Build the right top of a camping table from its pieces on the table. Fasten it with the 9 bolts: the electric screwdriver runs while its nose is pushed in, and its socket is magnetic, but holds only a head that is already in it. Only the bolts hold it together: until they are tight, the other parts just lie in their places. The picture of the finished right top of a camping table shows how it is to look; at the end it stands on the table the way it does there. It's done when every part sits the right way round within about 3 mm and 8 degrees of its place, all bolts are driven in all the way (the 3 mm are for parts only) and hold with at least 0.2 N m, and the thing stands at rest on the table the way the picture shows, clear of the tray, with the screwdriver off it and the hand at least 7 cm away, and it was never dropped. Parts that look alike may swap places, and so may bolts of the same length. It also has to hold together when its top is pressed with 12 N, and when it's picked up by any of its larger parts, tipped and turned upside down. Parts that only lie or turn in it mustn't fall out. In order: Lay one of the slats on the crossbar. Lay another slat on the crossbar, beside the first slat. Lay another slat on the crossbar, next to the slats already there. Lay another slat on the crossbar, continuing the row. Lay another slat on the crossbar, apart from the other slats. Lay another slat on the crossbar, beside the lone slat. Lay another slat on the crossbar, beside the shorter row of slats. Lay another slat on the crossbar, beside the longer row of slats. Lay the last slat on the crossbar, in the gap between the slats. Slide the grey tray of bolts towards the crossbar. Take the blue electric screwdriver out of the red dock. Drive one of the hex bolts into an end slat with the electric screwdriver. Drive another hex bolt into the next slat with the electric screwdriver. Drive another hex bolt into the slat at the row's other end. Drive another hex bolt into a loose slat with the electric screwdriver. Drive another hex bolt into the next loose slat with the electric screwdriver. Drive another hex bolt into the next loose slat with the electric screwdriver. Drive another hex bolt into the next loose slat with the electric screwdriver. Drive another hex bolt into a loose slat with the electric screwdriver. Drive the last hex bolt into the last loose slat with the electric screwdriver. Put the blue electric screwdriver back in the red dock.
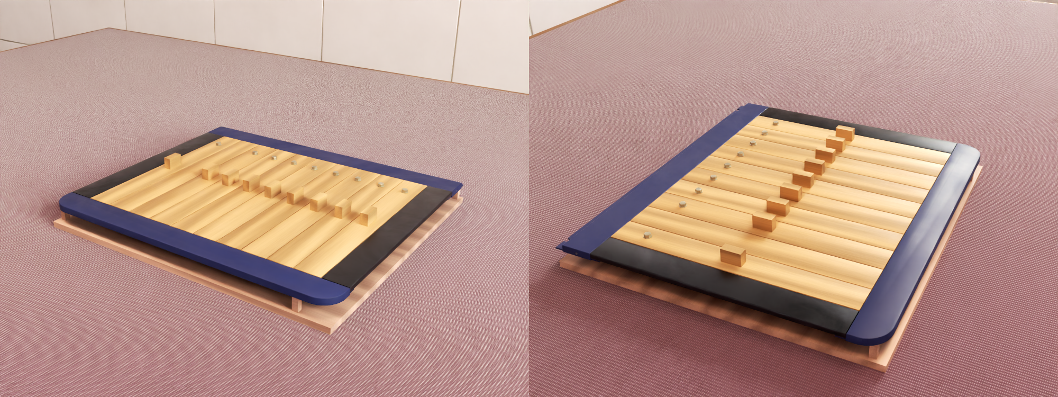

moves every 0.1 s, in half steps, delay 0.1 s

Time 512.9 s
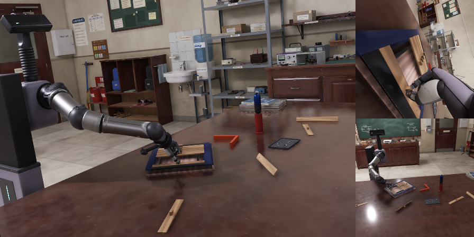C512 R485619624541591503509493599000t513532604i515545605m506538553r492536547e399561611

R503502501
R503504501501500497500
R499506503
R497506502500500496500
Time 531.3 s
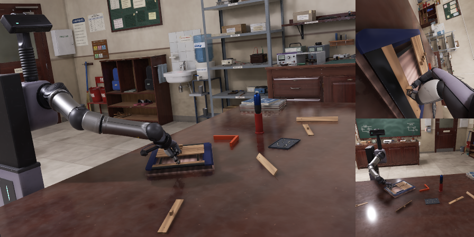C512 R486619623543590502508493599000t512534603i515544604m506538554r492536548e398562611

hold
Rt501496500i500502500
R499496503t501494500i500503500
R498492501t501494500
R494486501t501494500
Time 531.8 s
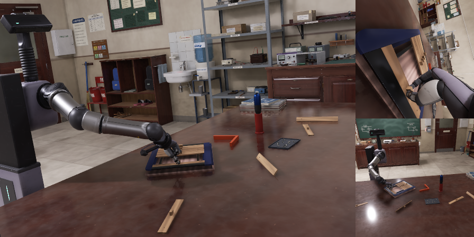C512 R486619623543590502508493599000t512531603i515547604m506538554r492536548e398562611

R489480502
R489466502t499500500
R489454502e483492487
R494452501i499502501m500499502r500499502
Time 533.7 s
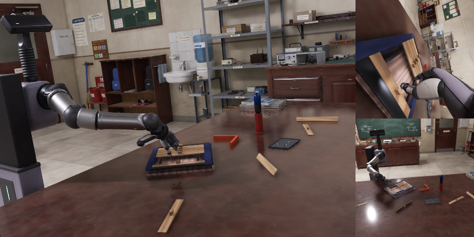C512 R484609623543590502508493599019t543540600i515592602m503551596r491536579e394559608

Rt503519483i508513486m503541480r493559484
Rt498508494m502515485r498524482
Rr499508491
hold
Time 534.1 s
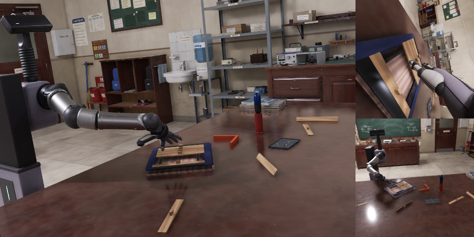C512 R484609623543590502508493599040t559572573i528622580m505628587r481620584e394559608

hold
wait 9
R499496503i500496504m500496505r501496505
R501488502t499501500i500499502r500498502
R502476503t498502499i500497503m500494508r501497504
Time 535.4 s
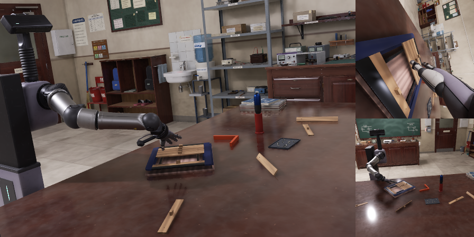C512 R484609623543590502508493599039t558573573i528620581m505629585r481622582e394559608

R502456503t498501499i499492508m500489511r501492508
R500444504i499491509m500489510r501491509
R498448504t498501499i498488510m500489509r501490509
R497460502t495503499i498487510m500485509r502487509
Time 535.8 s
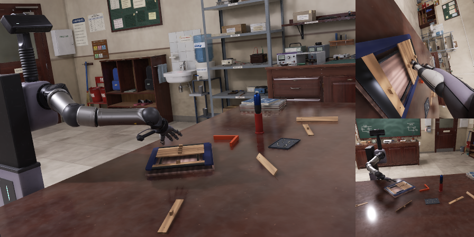C512 R484603623543590502508493599029t556575572i528613589m505618596r482614589e394557608

R498476501i498486509m500484509r502486509
Rt496503499i498485508m500483508r502485508
Ri498487505m500482506r502484507
Rt501499500i500501499m500503498r500499500
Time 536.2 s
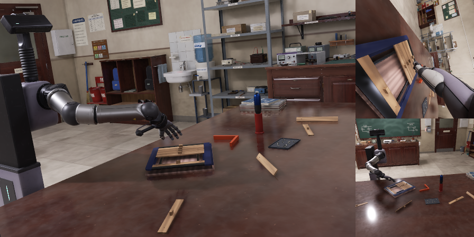C512 R484599623543590502508493599007t551578571i525596600m505600606r484598600e394556607

Rt507496502r499504498
Rm500511496
hold
hold
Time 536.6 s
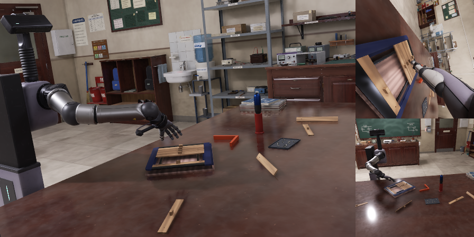C512 R484599623543590502508493599016t558574573i525599598m505605604r484599599e394555607

hold
R499496503
hold
Re500512500
hold
Re499526498
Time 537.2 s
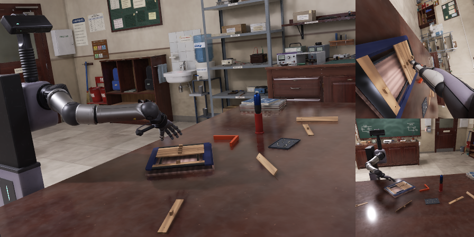C512 R484599623543590502508493599016t558574573i525599598m505606604r484599599e394556607

Re499528498
Re502534499
Re502536499
R499496503e503538501
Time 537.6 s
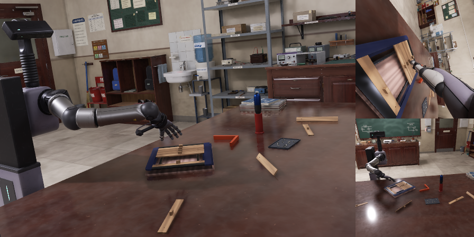C512 R484599623543590502508493599016t558574573i525599598m505606604r484599599e393560607

Re503540501
Re505542501
Re505542501
Re508542502
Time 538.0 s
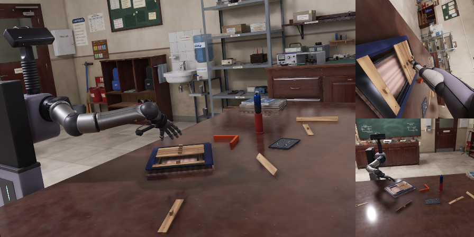C512 R484598623543590502508493599016t558574573i525599598m505606604r484599599e394566606

Re508540502
Re508538502
Re507536503
R499500503
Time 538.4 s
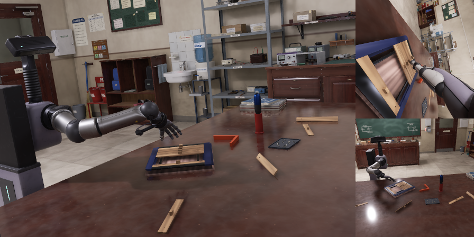C512 R484598623543590503508493599016t558574573i525599598m505606604r484599599e395573607

Re508526505
hold
R499502503
hold
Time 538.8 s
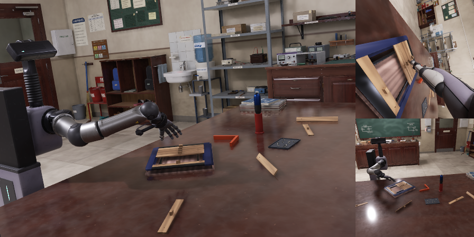C512 R484598623543590503508493599016t558574573i525599598m505606604r484599599e396577607

R498500501
hold
hold
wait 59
R500508507503504501500
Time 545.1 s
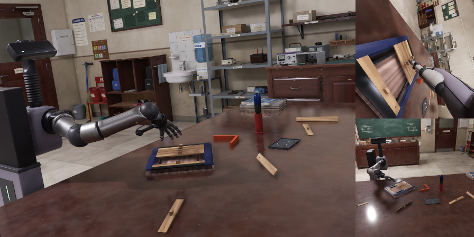C512 R484599623543590503508493599016t558574573i525599598m505606604r484599599e396577607

R500522516507510500500
R502538527514520503500
R506550536521530504500
R511546538526536505500
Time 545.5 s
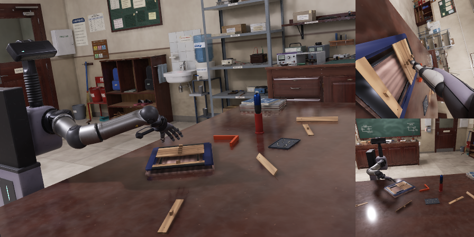C512 R484603626543590504515489598016t558574573i525599598m505606604r484599599e394579606

R518530534528540504500
R525514522526542505500
R534504510526542505500
R541500494526542508500
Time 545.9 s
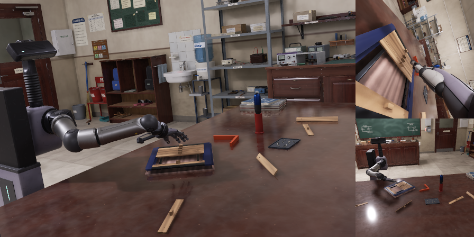C512 R487608631541591508537475590016t558574573i525599598m505606604r484599599e391582605

R547500481525544506500
R550498467523544507500
R552500454520546506500
R551500441519546507500
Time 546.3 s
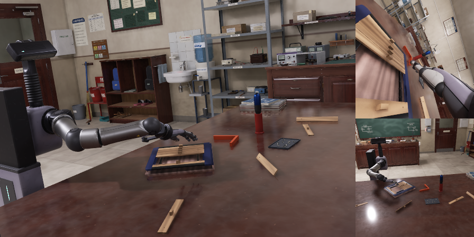C512 R495608627540591511558466574016t558574573i525599598m505606604r484599599e393581606

R547500431518548506500
R542498423516548507500
R535496418516548507500
R526496412513550506500
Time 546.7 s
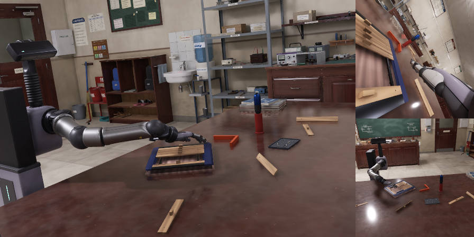C512 R502608616539592510576462553016t558574573i525599598m505606604r484599599e397580608

R517498405510550505500
R509498399509550506500
R504498395508550505500
R498498396508550505500
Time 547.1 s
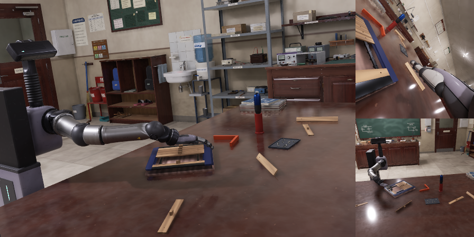C512 R506608598537593505590463524016t558574573i525599598m505606604r484599599e399577609

R488498395507550503500
R478498394504550502500
R468498393502552503500
R459498394502552503500e482480490
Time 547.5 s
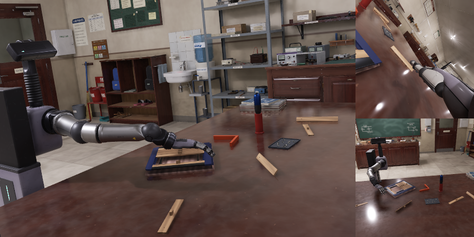C512 R504608583536593499593464500016t558574573i525599598m505606604r484599599e399575609

R453496395501552502500
R446494395500550500500
R443490394497550499500
R436490394497550499500
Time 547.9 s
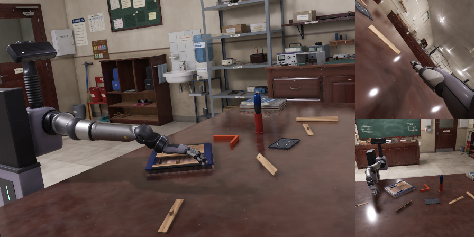C512 R496608566533594490590465473016t558574573i525599598m505606604r484599599e395571607

R432492396497552499500
R428498396496552498500e486470497
R425500396496552498500
R426510398495548496500
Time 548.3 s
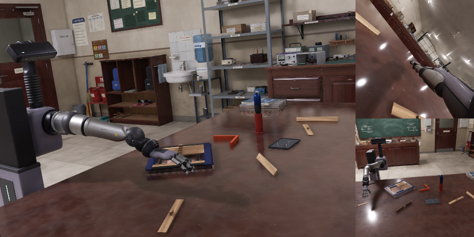C512 R486607548530593480578464449016t558574573i525599598m505606604r484599599e392565606

R430524404495544499500
R444544427495536499500
R464566452
R482572478497512499500
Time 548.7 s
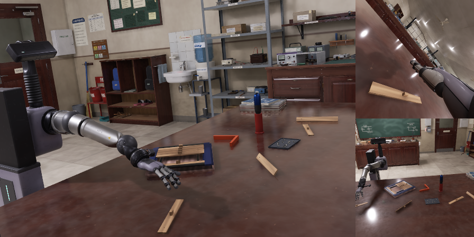C512 R475612533525593472564462433016t558574573i525599598m505606604r484599599e392564606

R494568494
R498548501
hold
hold
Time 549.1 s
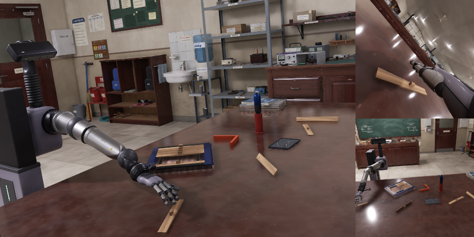C512 R474623531525592470562461432016t558574573i525599598m505606604r484599599e396570607

hold
R500498504
hold
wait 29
R497506502
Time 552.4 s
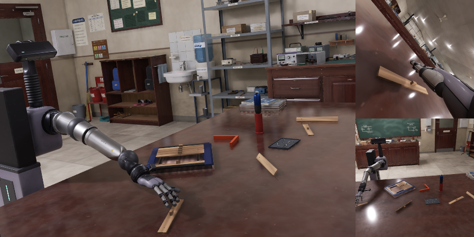C512 R474623531524592470562462432016t558574573i525599598m505606604r484599599e396572607

R497522499
R500534500
R501540502
R502528508497500499500
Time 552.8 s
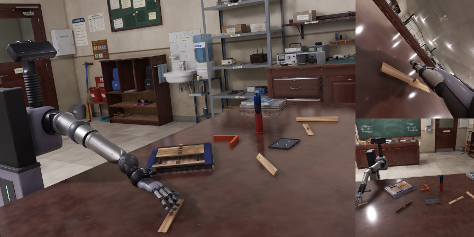C512 R474628531524592470562462432016t558574573i525599598m505606604r484599599e397576608

R496516516
R483512522500500500500e492460495
R473508526
R473506528503500501500
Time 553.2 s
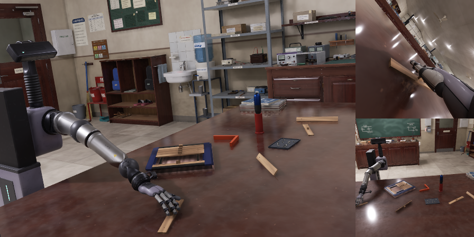C512 R473631532524592470562461432016t558574573i525599598m505606603r484599599e398574608

R473500533
R467498541
R463494551
R459494555m500496502
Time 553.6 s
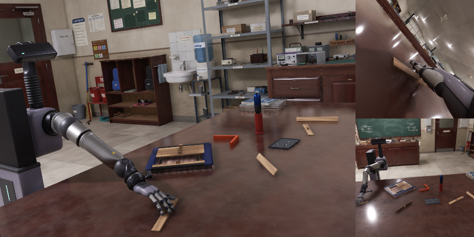C512 R469632537524592470562462431017t558574573i525599598m505608602r483600599e390569604

R458494558e426478479
R455496560m499496502
R453498561r501500500
R452500560
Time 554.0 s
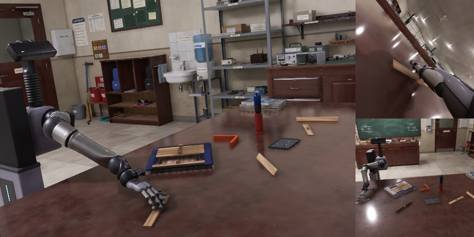C512 R462631546524592470562462432016t558574573i525599598m505606604r483599599e376566600

R454500556
R460498550e451490497
R467496539500500500500
R480490524
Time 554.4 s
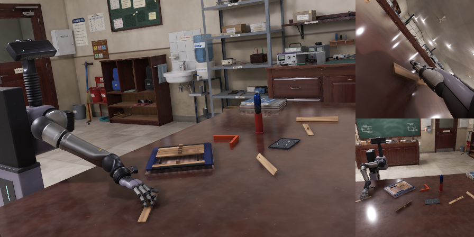C512 R455631554525592470562461432016t558574573i525599598m505605604r483599599e366565599

R493480511
R499464503r501500500
R502446499m500501500e503454510
R501426497m500502499e511426519
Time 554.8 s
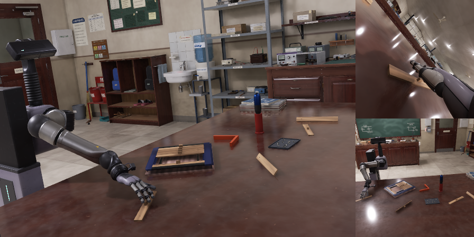C512 R453628556525592470562461432015t558574573i525599598m504604605r484599599e363563599

R498410497e525394534
R497400499e542368554
R498402501e558364568
R500420504e558388568
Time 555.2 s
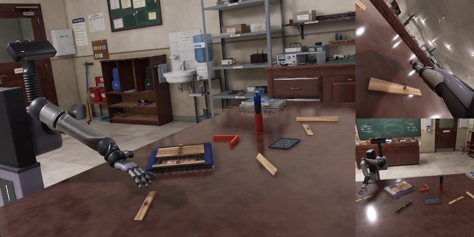C512 R453614555525592470562461432016t558574573i525599598m504606604r484599599e366548604

R500444504e548422555
R500468504
hold
hold
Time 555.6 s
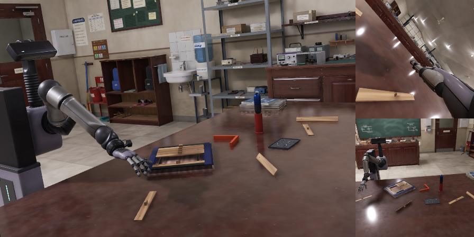C512 R453605556524592470562462432016t558574573i525599598m504606604r484599599e373533613

hold
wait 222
Rt503494503i499499501m500496501
Rt504473517i495497503m500475504r501486504
Rt489445530i490493505m500443490r504454498
